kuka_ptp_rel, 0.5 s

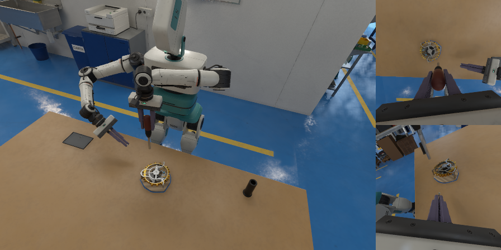R joints 56 61 -70 102 -61 55 -38, 438 -130 107, 2 78 -63, 86 -33 -39, 2. L joints 121 13 -101 79 -59 93 75, 459 28 318, -1 0 -100, 19 -98 0, 35. Torso joints 332. Base. Camera 1040 366 954, -71 -18 -68, -32 95 7

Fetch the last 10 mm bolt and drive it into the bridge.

R: PTP_REL {A1 -7.98, A2 -8.22, A3 3.28, A4 0.58, A5 1.49, A6 -11.19, A7 -27.22}
R: GRIP(2.8)
L: PTP_REL {A1 1.51, A2 -2.62, A3 -0.24, A4 2.03, A5 1.82, A6 -1.80, A7 3.46}
L: GRIP(25.0)
